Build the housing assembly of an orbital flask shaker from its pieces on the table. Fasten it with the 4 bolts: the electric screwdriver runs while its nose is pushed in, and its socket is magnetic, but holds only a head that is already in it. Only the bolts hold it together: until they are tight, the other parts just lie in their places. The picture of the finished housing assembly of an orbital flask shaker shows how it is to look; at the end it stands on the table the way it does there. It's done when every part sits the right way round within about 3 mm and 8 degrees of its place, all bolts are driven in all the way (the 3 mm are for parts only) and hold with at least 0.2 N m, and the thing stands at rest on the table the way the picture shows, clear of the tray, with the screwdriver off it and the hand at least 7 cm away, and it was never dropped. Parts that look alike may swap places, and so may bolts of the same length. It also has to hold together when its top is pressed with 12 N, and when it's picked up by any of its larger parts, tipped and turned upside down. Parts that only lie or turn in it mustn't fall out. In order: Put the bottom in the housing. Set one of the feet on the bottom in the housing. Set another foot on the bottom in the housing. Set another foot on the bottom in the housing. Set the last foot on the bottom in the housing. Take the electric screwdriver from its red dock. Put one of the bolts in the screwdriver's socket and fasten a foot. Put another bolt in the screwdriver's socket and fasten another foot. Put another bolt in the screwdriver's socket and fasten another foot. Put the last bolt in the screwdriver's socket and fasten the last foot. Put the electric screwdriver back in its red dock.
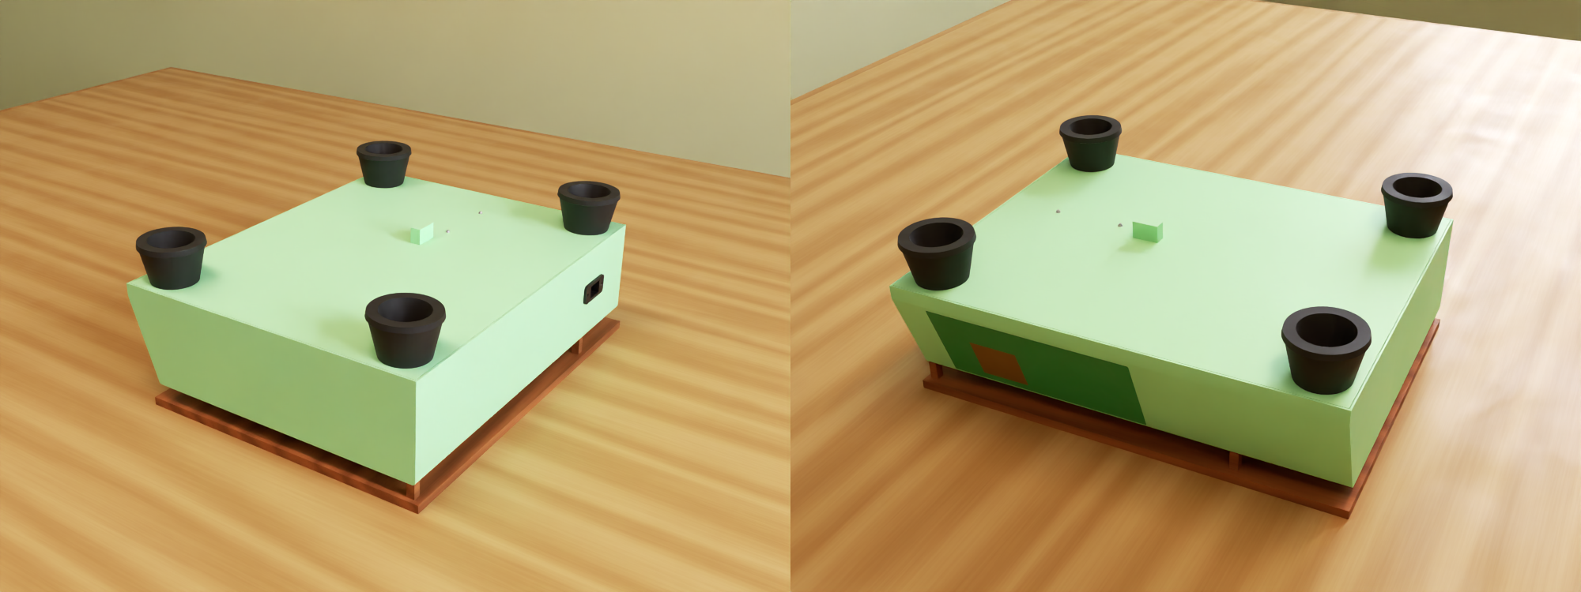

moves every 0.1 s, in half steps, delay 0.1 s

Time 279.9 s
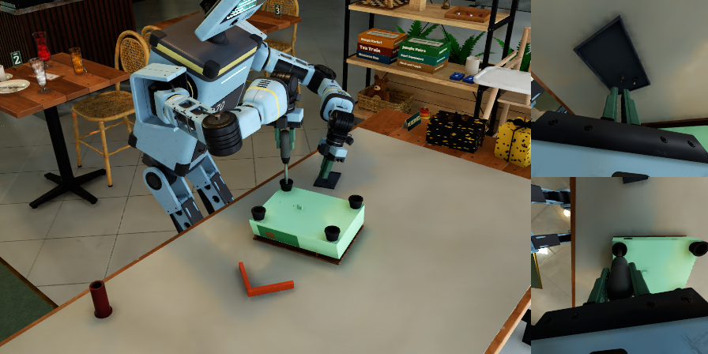C531 R507708641501600500596499472032e463663578 L542761683469594484545500411008e547699767

hold
hold
R497508499
hold
R500500500
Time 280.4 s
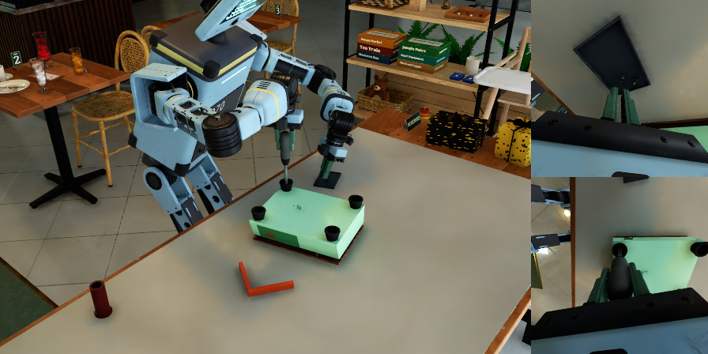C531 R507710641501600500596499472032e463664578 L542761683469594484545500411008e547700767

R501500502
R501504502
R500508500
R500510500
hold
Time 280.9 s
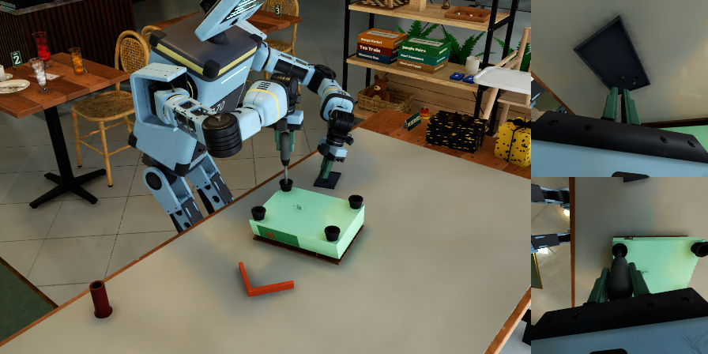C531 R507710641501600500596499472032e463664578 L542761683469594484545500411008e547699767

hold
hold
hold
hold
Re504556505
